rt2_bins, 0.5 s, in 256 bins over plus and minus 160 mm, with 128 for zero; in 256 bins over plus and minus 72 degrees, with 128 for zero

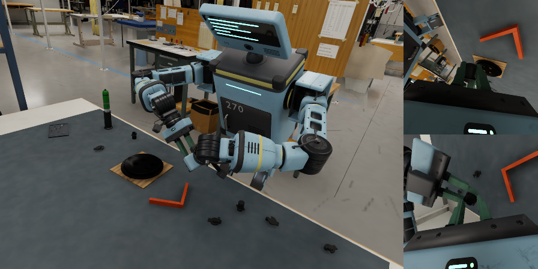R 480 -1 970, 0 70 -72, 26 -69 -68, 29. L 480 28 944, -46 -52 -72, 89 -33 -32, 22. Base. Camera 1098 475 1466, -72 -51 -47, -61 78 10

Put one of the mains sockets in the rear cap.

0 128 134 121 128 128 128 189 128 128 128 128 128 128 255 128 128 128
